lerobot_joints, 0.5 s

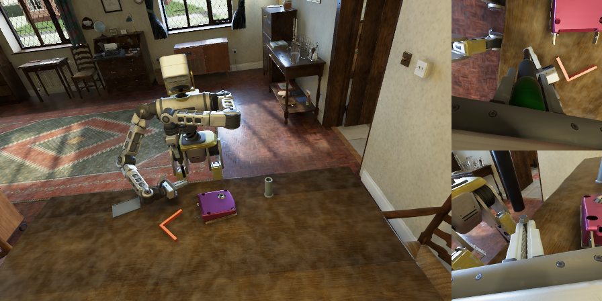R joints 29 33 -49 81 -58 88 -99, 318 -56 94, -54 82 -19, 84 55 0, 5. L joints 96 6 -81 106 -81 98 6, 311 -50 285, 0 1 -100, 100 -9 0, 34. Torso joints 421. Base. Camera 1372 162 987, -82 2 -57, 10 99 -11
{"right_j1.pos": 28.9, "right_j2.pos": 32.8, "right_j3.pos": -49.4, "right_j4.pos": 80.7, "right_j5.pos": -57.7, "right_j6.pos": 88.0, "right_j7.pos": -99.3, "right_grip.pos": 4, "left_j1.pos": 96.3, "left_j2.pos": 5.6, "left_j3.pos": -80.6, "left_j4.pos": 105.6, "left_j5.pos": -81.2, "left_j6.pos": 98.4, "left_j7.pos": 5.9, "left_grip.pos": 31, "t1.pos": 421.4, "forward.pos": 0.0, "left.pos": 0.0, "turn_left.pos": 0.0}

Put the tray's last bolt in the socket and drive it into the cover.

{"right_j1.pos": 29.1, "right_j2.pos": 33.0, "right_j3.pos": -49.2, "right_j4.pos": 81.2, "right_j5.pos": -57.4, "right_j6.pos": 88.2, "right_j7.pos": -98.7, "right_grip.pos": 0, "left_j1.pos": 96.4, "left_j2.pos": 5.5, "left_j3.pos": -80.5, "left_j4.pos": 105.6, "left_j5.pos": -81.1, "left_j6.pos": 98.5, "left_j7.pos": 6.0, "left_grip.pos": 22, "t1.pos": 421.4, "forward.pos": 0.1, "left.pos": 0.0, "turn_left.pos": 0.0}
